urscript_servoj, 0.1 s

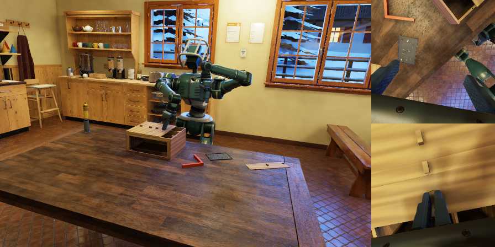R joints 95 -12 -115 35 -78 93 135, 574 -18 924, -1 -31 -95, -100 1 1, 7. L joints 115 43 -92 96 -70 103 -3, 451 201 1114, 0 0 -100, -85 -53 0, 110. Torso joints 373. Base. Camera 1922 577 1369, -91 -31 -27, -33 94 5
servoj([1.6621, -0.2135, -2.0034, 0.6101, -1.3655, 1.6236, 2.3636]) # right
rq_move(239) # right
servoj([2.0059, 0.7566, -1.6050, 1.6710, -1.2202, 1.7994, -0.0576]) # left
rq_move(0) # left
set_torso([0.373])
set_base([0.000, 0.000, 0.0000])

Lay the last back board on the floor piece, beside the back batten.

rq_move(204) # right
servoj([2.0065, 0.7552, -1.6058, 1.6710, -1.2214, 1.8007, -0.0571]) # left
set_base([0.000, 0.000, -0.0001])
